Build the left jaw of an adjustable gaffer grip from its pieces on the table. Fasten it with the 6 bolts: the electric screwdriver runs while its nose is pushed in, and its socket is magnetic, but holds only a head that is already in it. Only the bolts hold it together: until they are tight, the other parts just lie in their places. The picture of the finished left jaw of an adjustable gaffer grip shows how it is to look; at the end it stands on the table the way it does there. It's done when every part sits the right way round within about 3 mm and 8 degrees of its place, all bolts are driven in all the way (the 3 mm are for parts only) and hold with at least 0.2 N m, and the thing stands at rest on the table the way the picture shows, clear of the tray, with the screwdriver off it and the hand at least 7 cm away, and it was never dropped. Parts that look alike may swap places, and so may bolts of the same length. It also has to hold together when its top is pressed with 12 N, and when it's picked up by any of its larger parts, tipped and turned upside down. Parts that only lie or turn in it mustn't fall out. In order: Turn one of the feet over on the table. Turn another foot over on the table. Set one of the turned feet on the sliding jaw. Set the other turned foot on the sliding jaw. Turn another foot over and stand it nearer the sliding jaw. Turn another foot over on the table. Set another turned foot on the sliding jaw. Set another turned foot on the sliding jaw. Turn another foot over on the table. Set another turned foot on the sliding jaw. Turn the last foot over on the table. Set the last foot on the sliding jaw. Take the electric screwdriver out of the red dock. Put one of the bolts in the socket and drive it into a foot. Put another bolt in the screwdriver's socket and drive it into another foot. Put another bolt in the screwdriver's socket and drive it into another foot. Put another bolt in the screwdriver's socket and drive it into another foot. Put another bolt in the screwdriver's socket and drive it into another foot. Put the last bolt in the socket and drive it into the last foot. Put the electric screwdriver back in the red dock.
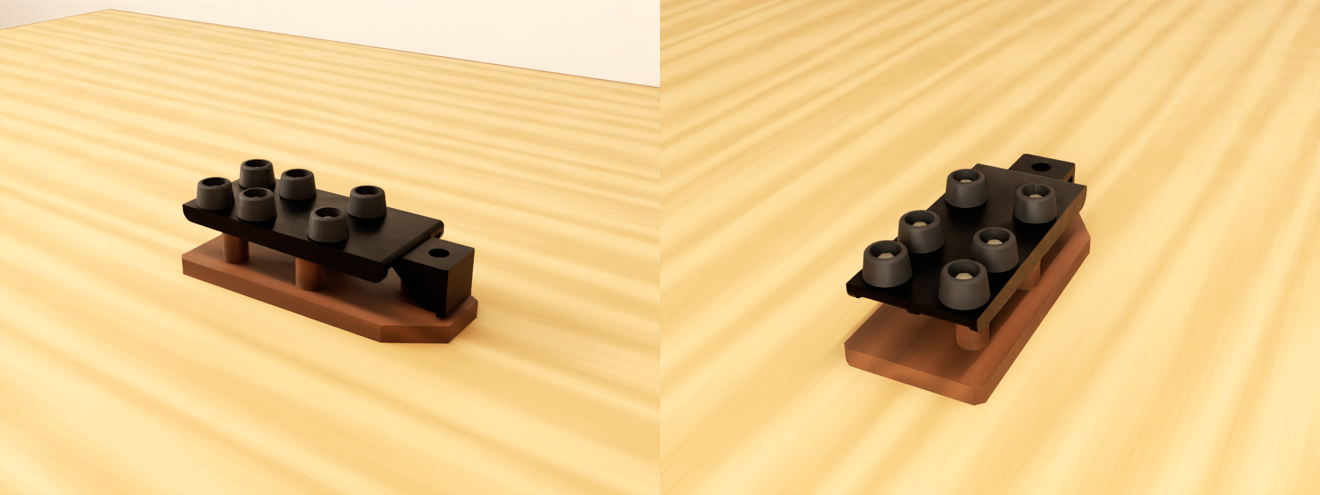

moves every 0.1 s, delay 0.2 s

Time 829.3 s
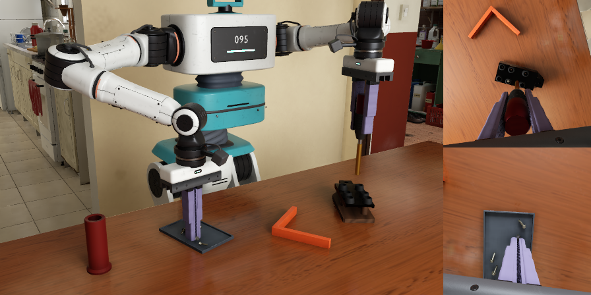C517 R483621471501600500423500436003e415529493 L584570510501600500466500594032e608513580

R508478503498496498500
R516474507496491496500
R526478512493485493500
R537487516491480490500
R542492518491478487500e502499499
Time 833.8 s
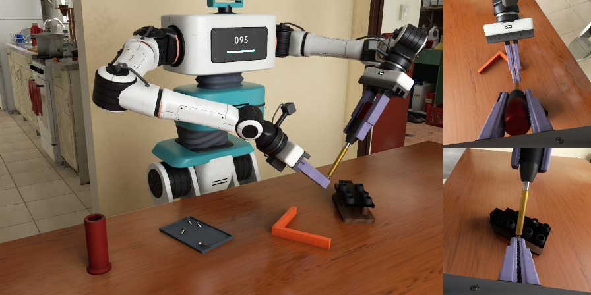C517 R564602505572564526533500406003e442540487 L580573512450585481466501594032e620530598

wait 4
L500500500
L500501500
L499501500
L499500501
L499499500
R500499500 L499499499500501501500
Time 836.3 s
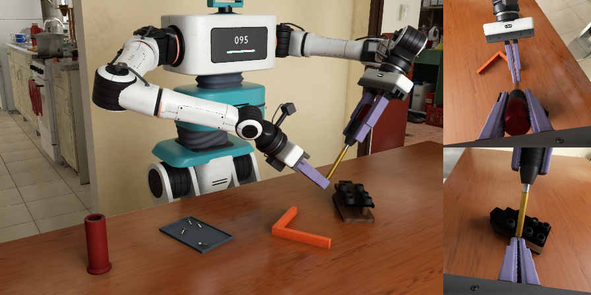C517 R564603505572565525533500406003e442539487 L579575511450585482466500594032e619531597

L499502502
L499502501
L498502499
hold
hold
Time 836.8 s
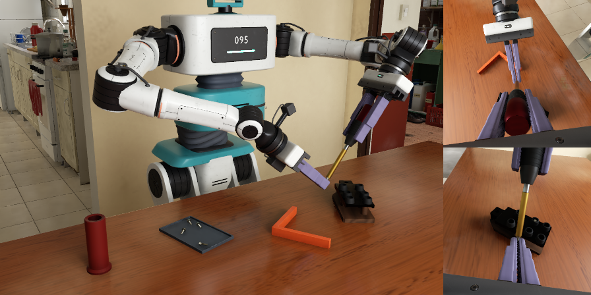C517 R564603505572565526534500406003e442540487 L579575511450584482466500594032e619531597

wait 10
L498502500
L497503500
L497504499
L497504499
L496504499
L496504499
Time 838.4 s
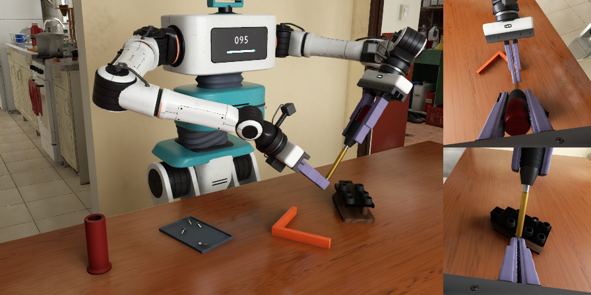C517 R564603505572565526534500406003e442540487 L579575511450585482466500594032e619531597

hold
hold
L498501500
L500499500
L501498501
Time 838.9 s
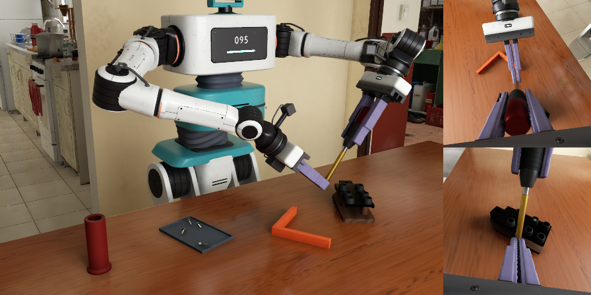C517 R564603505572565526534500406003e442540487 L578576511450585482466500594032e619531597

hold
L499501500
hold
hold
hold
hold
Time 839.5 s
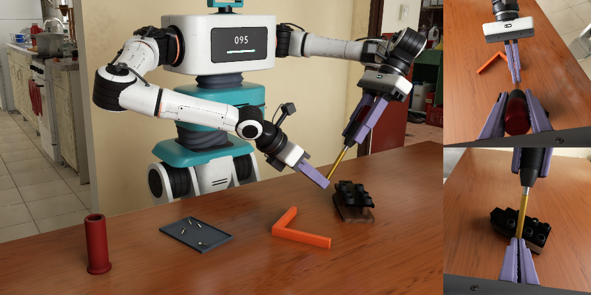C517 R564603505572564526534500406002e442540487 L579575511450585482466500594032e619531597

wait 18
R501499501500500500514
R501499501500500500510
hold
hold
hold
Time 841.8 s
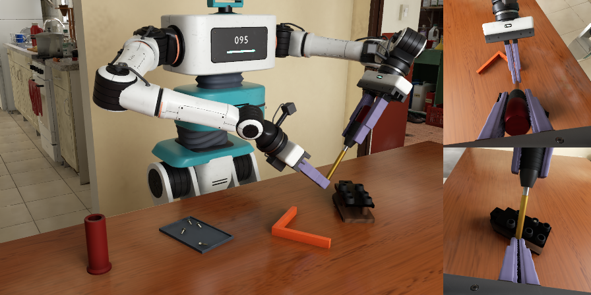C517 R564602505572564526534500406016e443539487 L579575511450585482466500594032e619531597

hold
hold
R499501499
hold
hold
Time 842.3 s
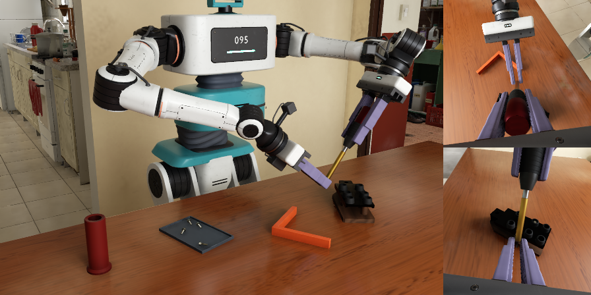C517 R564602505572564526534500406012e442539487 L578576511450585482466500594032e619531597

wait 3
L501497500
L504491502
L508486503501500498500
L511485505503500492500
R500499501500500500494 L511487506505500485500
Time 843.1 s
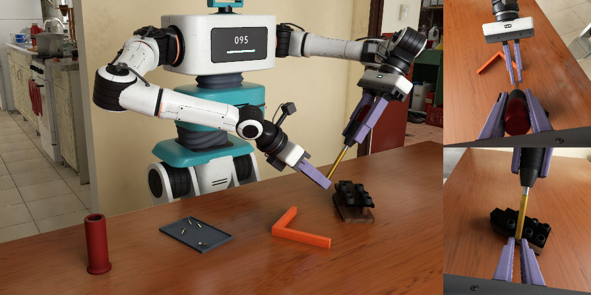C517 R564602505572564526534500406012e442540487 L580573512450585482466500594032e619529597

R500496503 L511491506508500477500
R504493507500500499500 L511496506510500473500
R517496516 L509500505509500475500
R530499525 L507504504508500480500
R537501530e542496500 L505509503505500489500
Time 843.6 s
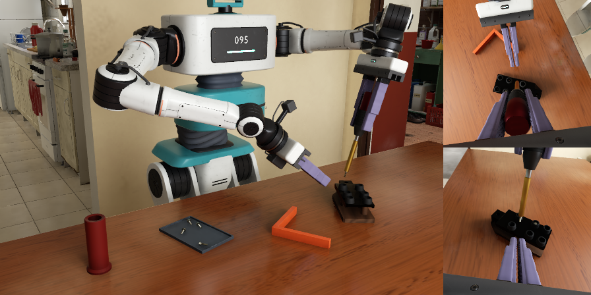C517 R566601508573564526534500406002e445539486 L586569515485599494466500594032e614516589

R537501529 L502510501502500496500
R531503525 L501507501500500499500
R522507518
R512513509
R504516503
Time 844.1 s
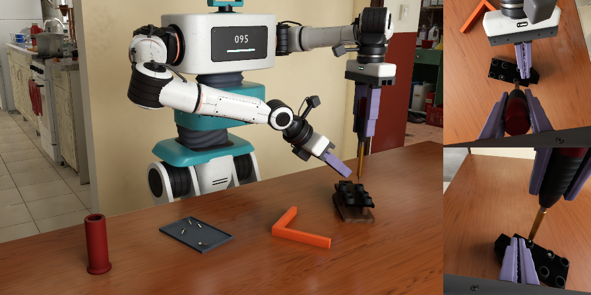C517 R584602522572564526534500406002e465539488 L588573516500600500466500594032e612515586

R500513500
R499508500
hold
hold
hold
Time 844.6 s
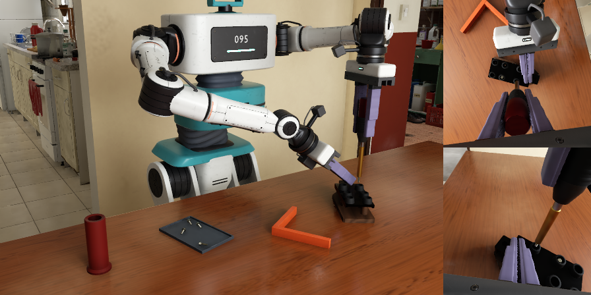C517 R586608524573564526534500406002e467543489 L587573516500600500466500594032e612515586

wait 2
R500501500
R500503500
R500505500
R499506500
R498507500
R498507500
hold
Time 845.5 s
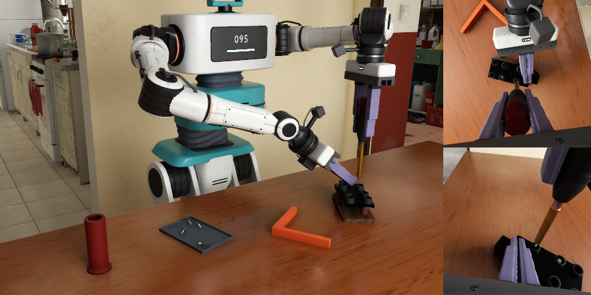C517 R586608524573563526534499406002e467543489 L587573516500600500466500594032e612515586

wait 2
Re499510502
R498508500
hold
L500499499
R498509500
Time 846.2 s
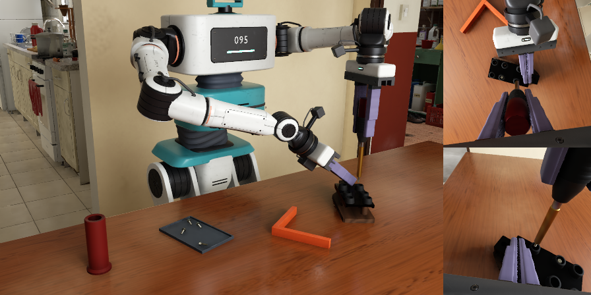C517 R586608524574562526534499406002e466546490 L587573516500600500466500594032e612516586

hold
hold
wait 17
L502501499
L503502498
L503504499
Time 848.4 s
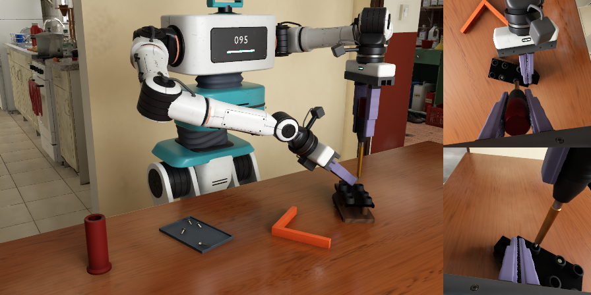C517 R586608524574562526534499406002e466546490 L587573515500600500466500594032e612516586

L501504499
L500504500
L500504500
hold
hold
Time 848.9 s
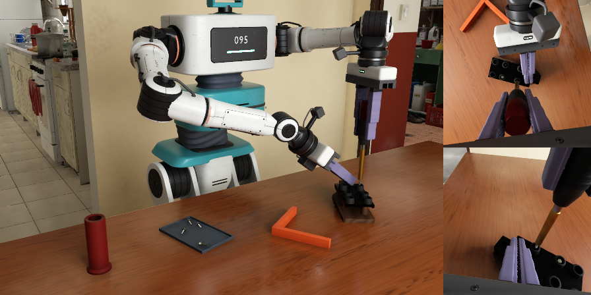C517 R586608524574562526534499406002e466546490 L588575515500600500466500594032e612517586

hold
hold
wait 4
L500501499
L500502499
L501502500
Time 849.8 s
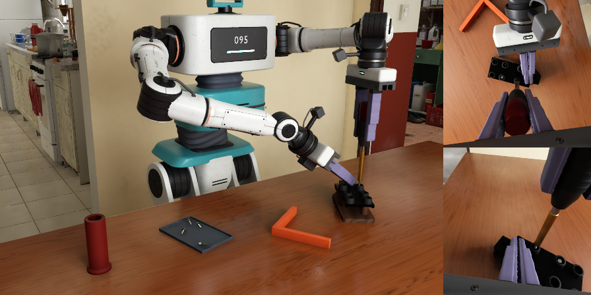C517 R586608524574562526534499406002e466546490 L588576515500600500466500594032e612517586

L501502500
L501502500
L500502500
L500502500
L500502499
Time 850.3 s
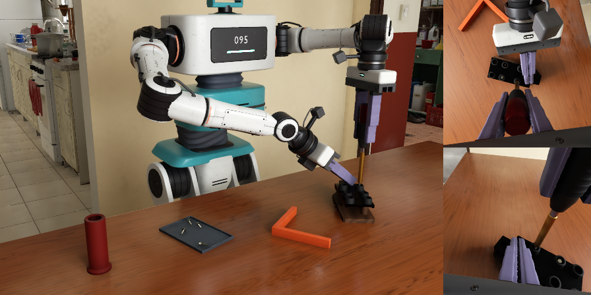C517 R586608524574562526534499406002e466546490 L588577515500600500466500594032e613518586

L501501499
hold
L500501500
L500501501
hold
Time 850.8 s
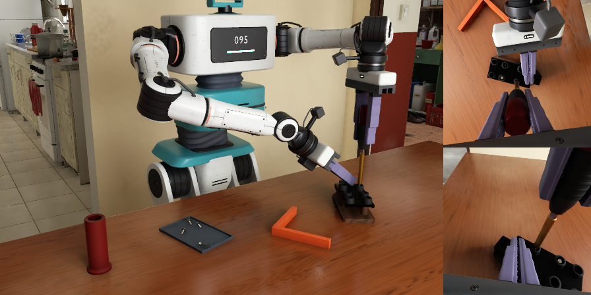C517 R586608524574562526534499406002e466546490 L588578515500600500466500594032e613518586

L501501500
L500502499
L500502500
L500502500
L501502500
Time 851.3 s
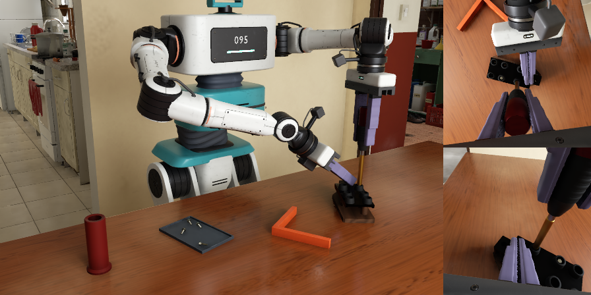C517 R586608524574562526534499406002e466546490 L588579515500600500466500594032e613518586

L501503499
hold
L500500500
hold
hold
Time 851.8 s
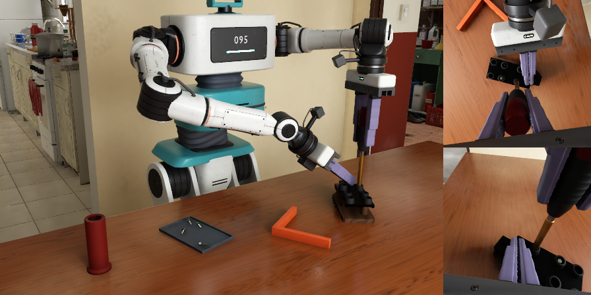C517 R586608524574562526534499406002e466546490 L588579515500600500466500594032e613519586

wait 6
L501500499
L502500499
L502501499
L501501500
L500500501
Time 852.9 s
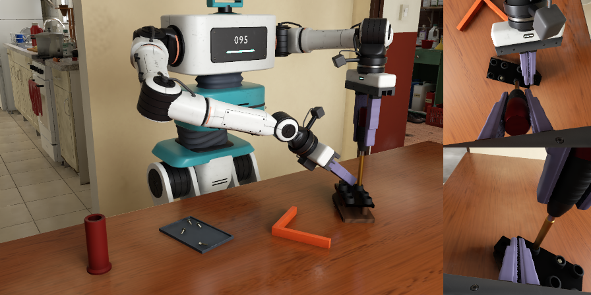C517 R586608524574562526534499406002e466546490 L588579515500600500466500594032e613519586

hold
L499500500
L498500499
L499501498
L500501498
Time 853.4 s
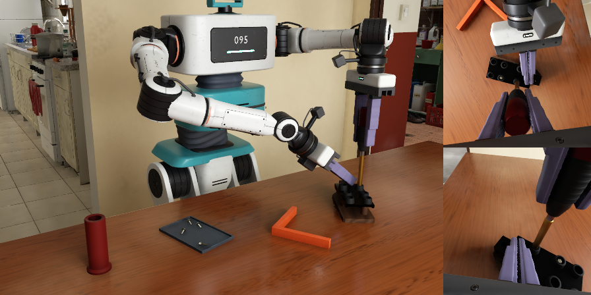C517 R586608524574562526534499406002e466546490 L588579516501600500466500594032e613519586

L501501498
hold
L501501499
L501501500
hold
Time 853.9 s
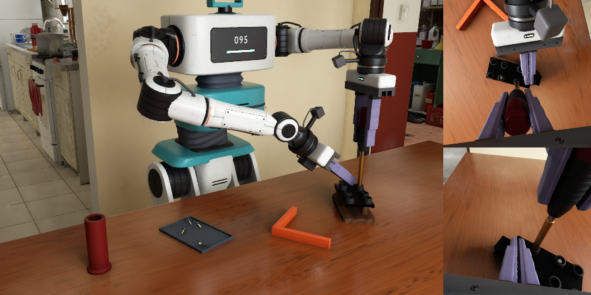C517 R586608524574562526534499406002e466546490 L588579515501600501466499594032e612518585

L500501500
hold
hold
hold
hold
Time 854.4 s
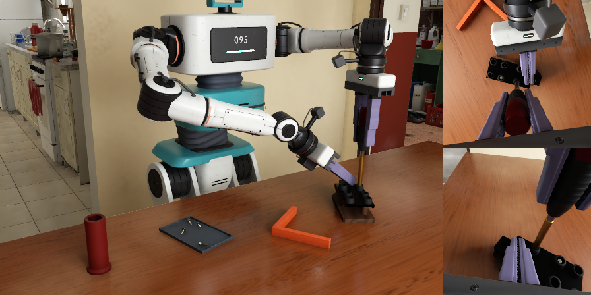C517 R586608524574562526534499406002e466546490 L588579515501600500466500594032e613519586

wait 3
L500503499
L500505499
hold
L501505499
L501505499
L500506499
R498510500
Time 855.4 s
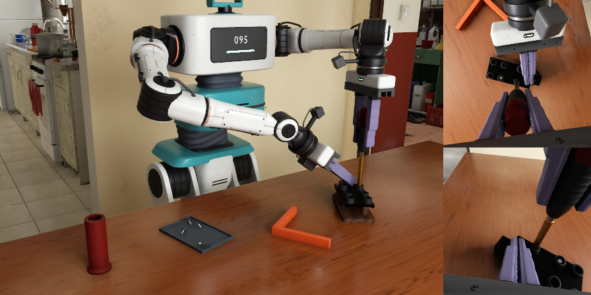C517 R586608524574562526534499406002e466546490 L588580515500600500466500594032e613519586

hold
L501506500
hold
hold
L500506499
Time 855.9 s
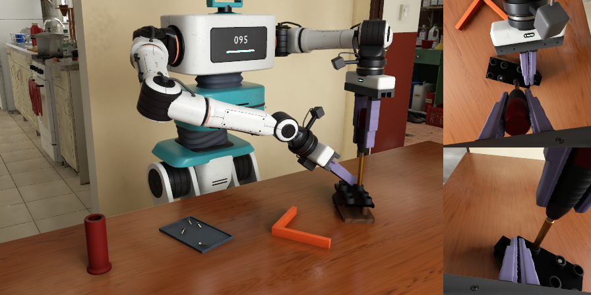C517 R586608524574562526534499406002e466546490 L588580515501600500466500594032e613519586

hold
L500506499
hold
L501507499
hold
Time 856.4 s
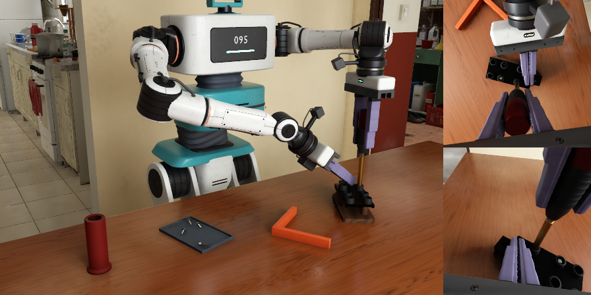C517 R586608524574562526534499406002e466546490 L588580515501600500466500594032e613519586

hold
L500507499
hold
hold
L500507499
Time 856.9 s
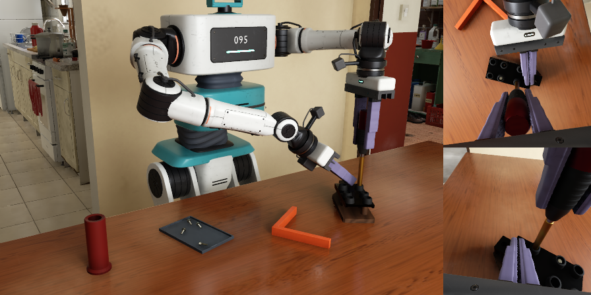C517 R586608524574562526534499406002e466546490 L588581515501600500466500594032e613519586

hold
L501507499
hold
L501507500
hold
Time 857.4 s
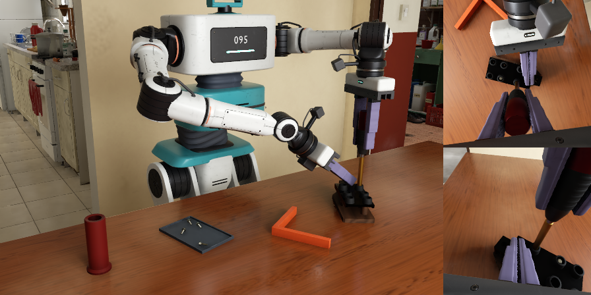C517 R586608524574562526534499406002e466546490 L588581515501600500466500594032e613520586

L500507499
hold
hold
hold
hold
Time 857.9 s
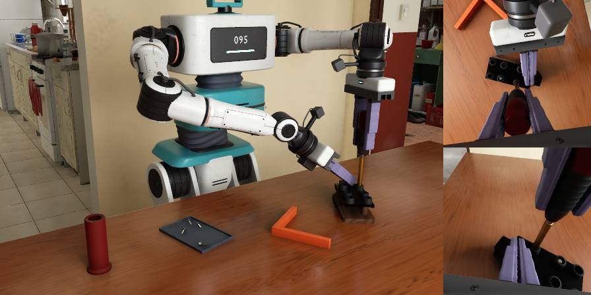C517 R586608524574562526534499406002e466546490 L588581515501600500466500594032e613520586

L501507499
hold
hold
L500507500
hold
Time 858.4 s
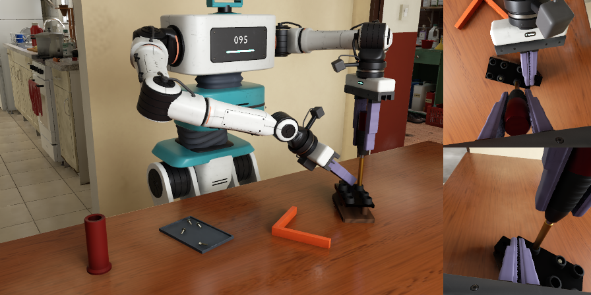C517 R586608524574562526534499406002e466546490 L588581515501600500465500594032e613520586

hold
hold
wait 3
Le500518500
hold
hold
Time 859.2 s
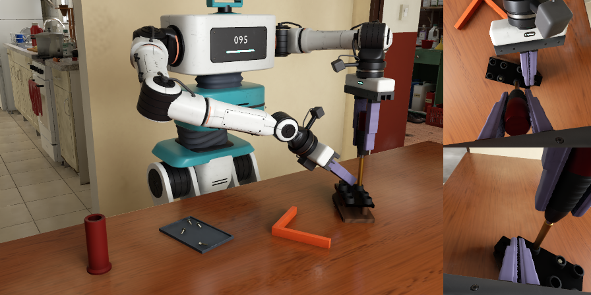C517 R586608524574562526534499406002e466547489 L588581515501600500466500594032e613522586

hold
hold
hold
hold
hold
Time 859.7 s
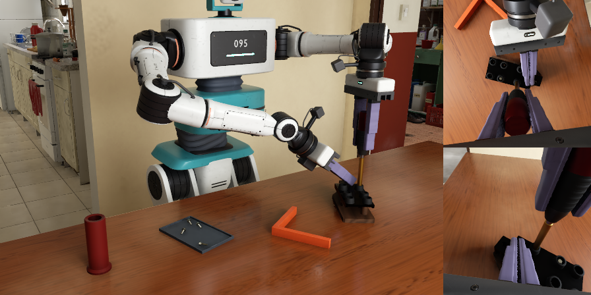C517 R586608524574562526534499406002e466547489 L588581515501600500466500594032e613524585

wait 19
L500503499
L500496499
L500488499
L500481499
L498476496
L494481490
R497505499 L491486486
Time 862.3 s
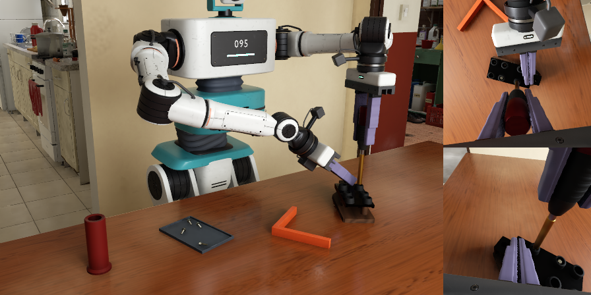C517 R587608524574562526534499406002e466547489 L588575515500600500466500594032e612520585

R495498499 L492490488
R492491498 L495493492
R486485496
R475487491
R464490486500501501500
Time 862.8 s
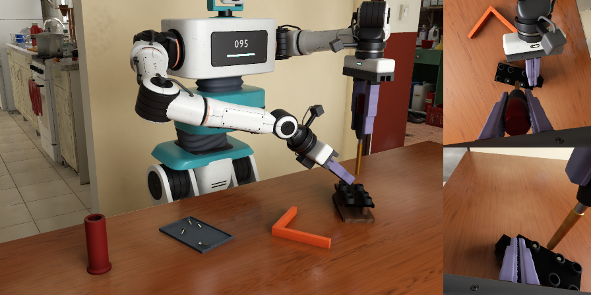C517 R584605523573564526534500406002e462545488 L584569510500600500466500594032e607517579

R457493484499505503510
R453496483499512506500
R452500482499519509500
R452503481499524512500
R452505480499528513500e477497504
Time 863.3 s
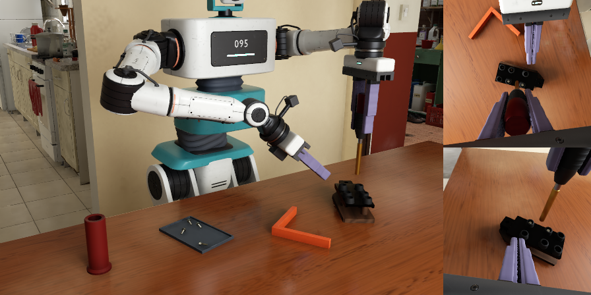C517 R562601515571568516522500402002e440540487 L584569510500600500466500594032e607517580

R453505479500530513500
R452506479502530514500
R451507479504530514500
R451507480505530513500e491493501
R451507480507529513500
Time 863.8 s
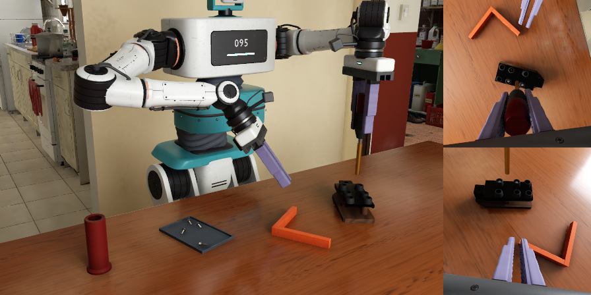C517 R535604504552584484469501405012e429539489 L584569510500600500466500594032e607517580

R452506480508529512500
R452506479509530511500
R452506479510530510500
R452506480511530509500
R452506481512529508500
